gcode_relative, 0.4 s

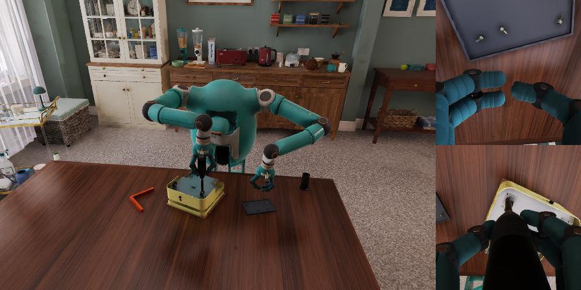R 499 -52 243, -1 -4 -100, 9 -100 3, 22, tips 0 -20 146, 12 20 146, -12 19 147. L 344 221 58, -8 -13 -99, 1 -99 13, 5, tips 0 11 129, 12 -11 130, -12 -11 130. Base. Camera 1551 108 922, -89 -8 -46, -9 100 1

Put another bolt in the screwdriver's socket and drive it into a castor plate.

T1 G91 G1 X-0.3 Y-1.0 Z-17.2 A0.0 B0.0 C0.0 S7.7
T2 G91 G1 X24.5 Y27.1 Z-10.7 A6.4 B-3.8 C5.3 S4.8
